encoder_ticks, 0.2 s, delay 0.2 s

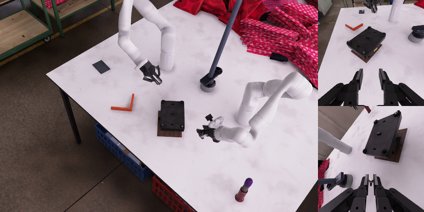R joints -47 38 -49 127 -31 45 79, 322 -162 180, -18 76 -63, 73 -32 -60, 11. L joints -50 40 -44 106 -20 63 122, 420 264 201, -13 -73 -67, -98 18 0, 37. Camera 1298 722 1573, -47 -42 -78, -69 72 3
1512,2484,1488,3490,1700,2564,2946,11,1474,2504,1551,3252,1820,2765,3440,37

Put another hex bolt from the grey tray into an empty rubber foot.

1524,2572,1381,3542,1670,2408,3115,7,1474,2504,1551,3252,1819,2765,3440,37
